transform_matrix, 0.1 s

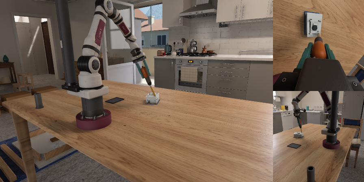R 400 -31 183, 12 -37 -92, 34 -85 39, 34. Camera -507 -701 372, 74 62 -25, 63 -77 -3
matrix: 0.931 0.344 0.121 0.400 0.364 -0.854 -0.371 -0.031 -0.025 0.390 -0.921 0.183; gripper: 0.034

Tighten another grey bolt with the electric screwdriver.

matrix: 0.931 0.344 0.122 0.400 0.365 -0.853 -0.373 -0.031 -0.025 0.392 -0.920 0.185; gripper: 0.025
